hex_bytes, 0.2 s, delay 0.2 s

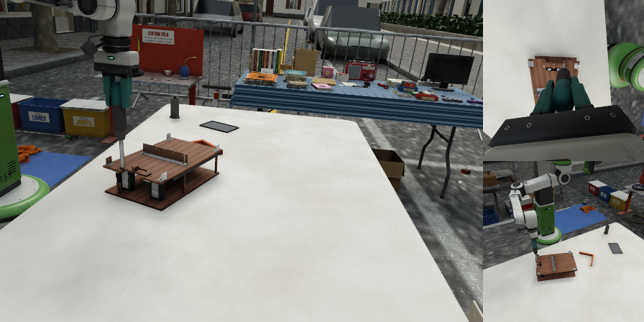R -289 242 973, 0 100 -2, -97 0 24, 32. Base. Camera 1266, 2 36 93, 100 -7 0

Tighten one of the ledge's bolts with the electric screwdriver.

7F78068218007F681EFFF800800800
